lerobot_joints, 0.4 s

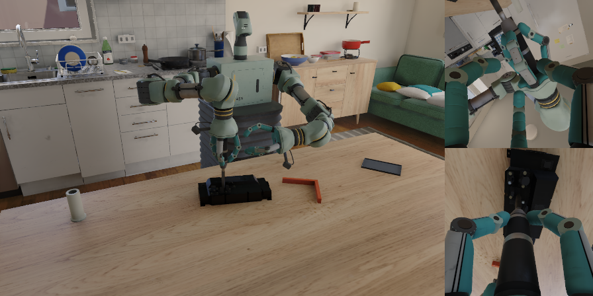R joints 100 51 -90 95 -123 119 43, 512 -312 158, -1 1 -100, -77 64 1, 23, tips 0 -21 146, 18 9 146, -16 8 144. L joints 68 0 -61 58 -67 69 -4, 529 -226 201, -27 -96 -10, 96 -27 0, 54, tips 0 35 146, 30 -18 146, -31 -17 146. Torso joints 254. Base. Camera 1375 -708 625, -83 38 -41, 42 91 -1
{"right_j1.pos": 99.7, "right_j2.pos": 51.3, "right_j3.pos": -90.2, "right_j4.pos": 94.9, "right_j5.pos": -123.3, "right_j6.pos": 118.9, "right_j7.pos": 43.3, "right_grip.pos": 16, "right_thumb_x.pos": 0.0, "right_thumb_y.pos": -21.2, "right_thumb_z.pos": 145.7, "right_index_x.pos": 18.0, "right_index_y.pos": 8.9, "right_index_z.pos": 145.5, "right_middle_x.pos": -16.0, "right_middle_y.pos": 7.6, "right_middle_z.pos": 144.4, "left_j1.pos": 68.0, "left_j2.pos": 0.3, "left_j3.pos": -61.0, "left_j4.pos": 57.5, "left_j5.pos": -66.6, "left_j6.pos": 69.4, "left_j7.pos": -3.8, "left_grip.pos": 38, "left_thumb_x.pos": 0.0, "left_thumb_y.pos": 34.7, "left_thumb_z.pos": 146.4, "left_index_x.pos": 30.1, "left_index_y.pos": -17.6, "left_index_z.pos": 146.4, "left_middle_x.pos": -30.5, "left_middle_y.pos": -17.2, "left_middle_z.pos": 146.3, "t1.pos": 254.3, "forward.pos": 0.0, "left.pos": 0.0, "turn_left.pos": 0.0}

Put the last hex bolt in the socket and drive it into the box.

{"right_j1.pos": 99.7, "right_j2.pos": 51.3, "right_j3.pos": -90.2, "right_j4.pos": 94.9, "right_j5.pos": -123.2, "right_j6.pos": 118.9, "right_j7.pos": 43.3, "right_grip.pos": 6, "right_thumb_x.pos": 2.0, "right_thumb_y.pos": 1.8, "right_thumb_z.pos": 133.1, "right_index_x.pos": -8.0, "right_index_y.pos": -11.1, "right_index_z.pos": 126.5, "right_middle_x.pos": 2.8, "right_middle_y.pos": -3.9, "right_middle_z.pos": 132.4, "left_j1.pos": 67.9, "left_j2.pos": -1.3, "left_j3.pos": -61.3, "left_j4.pos": 57.0, "left_j5.pos": -66.8, "left_j6.pos": 68.2, "left_j7.pos": -3.3, "left_grip.pos": 38, "left_thumb_x.pos": 0.0, "left_thumb_y.pos": 34.8, "left_thumb_z.pos": 146.3, "left_index_x.pos": 30.3, "left_index_y.pos": -17.9, "left_index_z.pos": 146.3, "left_middle_x.pos": -30.7, "left_middle_y.pos": -17.1, "left_middle_z.pos": 146.3, "t1.pos": 254.3, "forward.pos": 0.0, "left.pos": -0.1, "turn_left.pos": 0.0}
